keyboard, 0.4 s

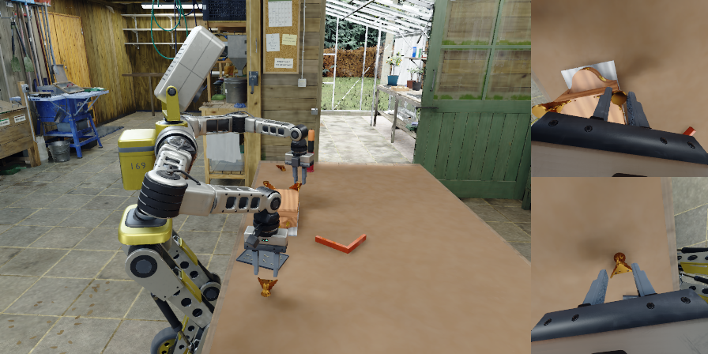R 2 569 871, 0 100 0, -98 0 18, 42. L 146 522 1471, 6 100 3, 86 -3 -51, 27. Base. Camera 646, 0 32 95, 100 0 0

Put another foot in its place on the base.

L> a1 f4 q1 l1 x27
